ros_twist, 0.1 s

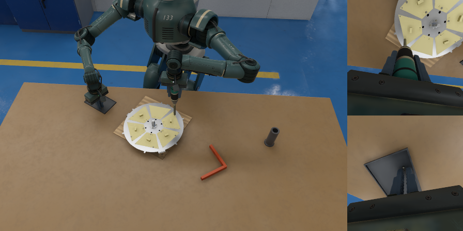R 498 -121 16, 1 -1 -100, 99 -11 1, 8. L 348 249 201, 0 1 -100, 42 -91 -1, 36. Base. Camera 1065 728 1173, -50 -34 -80, -56 83 0

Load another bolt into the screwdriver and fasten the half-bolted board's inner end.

right_twist: {linear: {x: 0.000, y: 0.000, z: 0.000}, angular: {x: 0.00, y: 0.00, z: 0.00}}
right_gripper: {position: 0.009}
left_twist: {linear: {x: -0.002, y: -0.003, z: 0.002}, angular: {x: 0.00, y: 0.00, z: 0.00}}
left_gripper: {position: 0.022}
cmd_vel: {linear: {x: 0.000, y: 0.000}, angular: {z: 0.00}}
